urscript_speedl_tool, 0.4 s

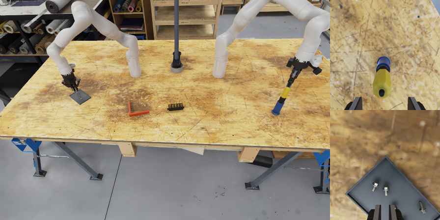R -698 893 1091, 0 100 0, 100 0 9, 10. L 647 711 853, 0 100 0, -63 0 -78, 56. Camera 965, -4 73 69, 100 5 0

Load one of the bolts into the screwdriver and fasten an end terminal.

speedl(in_tool([0.000, 0.000, 0.000, 0.00, 0.00, 0.00]), a=5) # right
rq_move(225) # right
speedl(in_tool([0.001, -0.009, 0.092, 0.00, 0.00, -0.04]), a=5) # left
rq_move(87) # left
